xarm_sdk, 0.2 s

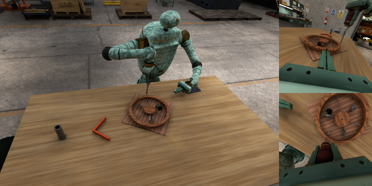R 404 -324 961, 9 5 -99, 52 -86 0, 35. L 502 -110 841, 7 -99 -9, -100 -7 0, 2. Base. Camera 1128 -873 1631, -62 41 -66, 50 86 6
right.set_servo_cartesian([404.4, -324.2, 960.9, 179.8, -6.0, 31.1])
right.set_gripper_position(268)
left.set_servo_cartesian([501.9, -109.9, 841.2, 180.0, -84.8, -86.1])
left.set_gripper_position(13)
base.move(0.0, 0.0, 0.0)

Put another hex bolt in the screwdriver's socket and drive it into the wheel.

right.set_servo_cartesian([416.8, -296.9, 957.8, 180.0, -6.0, 29.8])
right.set_gripper_position(191)
left.set_servo_cartesian([501.9, -109.6, 841.5, 180.6, -84.8, -86.8])
left.set_gripper_position(0)
